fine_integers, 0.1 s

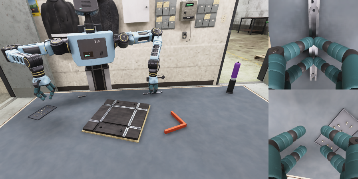R 353 -311 143, 0 0 -100, 0 -100 0, 22, tips 19 -19 131, 19 19 131, -19 19 131, -19 -19 131. L 302 395 17, 0 0 -100, 99 -16 0, 0, tips 19 7 128, 19 -7 128, -19 -7 129, -19 7 128. Base. Camera 1214 27 548, -86 21 -46, 26 96 -5
35311,-31122,14250,-31367,15,4,2190,1856,-1908,13109,1857,1903,13089,-1857,1928,13101,-1857,-1936,13085,30185,39482,1736,23864,20357,-8,0,1874,736,12847,1857,-655,12828,-1857,-651,12855,-1857,731,12836,0,0,0

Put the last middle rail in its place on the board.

35359,-31093,14256,-31370,12,12,2233,1856,-1929,13115,1857,1939,13072,-1857,1913,13070,-1857,-1997,13074,30195,39490,1888,23854,20365,-38,0,1874,-82,12456,1857,735,12036,-1857,840,12060,-1857,-683,12042,5,8,1
